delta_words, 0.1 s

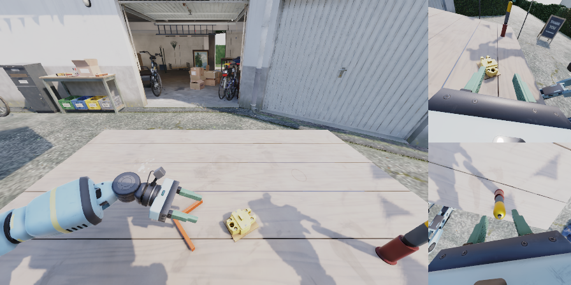R 548 304 176, 1 100 1, 88 -1 48, 52. L -56 412 253, 94 34 -10, -11 0 -99, 60. Base. Camera 555, 0 56 83, 100 0 0

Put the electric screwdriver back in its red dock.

R up 28 tipaway 0 B500500500
